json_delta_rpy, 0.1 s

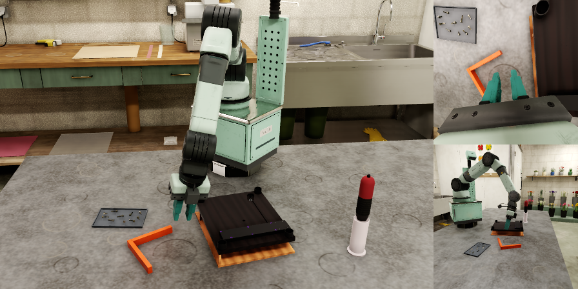R 465 173 92, 0 -29 -96, -82 55 -17, 24. Camera 1141 840 712, -71 -58 -40, -63 78 0

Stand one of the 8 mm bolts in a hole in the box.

{"arm": {"position": {"x": 6.9, "y": -11.7, "z": -0.3}, "rotation": {"roll": 1.3, "pitch": 0.4, "yaw": -7.3}}}
